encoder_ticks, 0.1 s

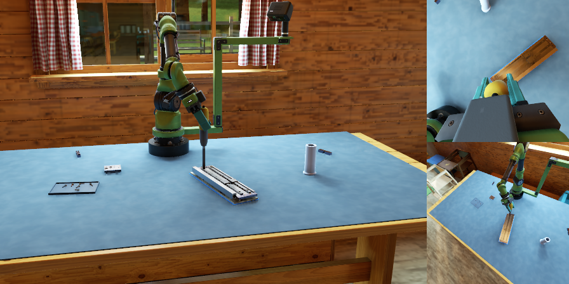R joints 34 -1 32 125 20 66 -120, 315 100 186, 10 49 -86, 98 -21 0, 39. Camera 1844 -194 570, -94 20 -28, 20 98 0
2438,2034,2415,3476,2272,2800,687,39

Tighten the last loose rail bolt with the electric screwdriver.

2436,2042,2417,3486,2283,2778,684,1
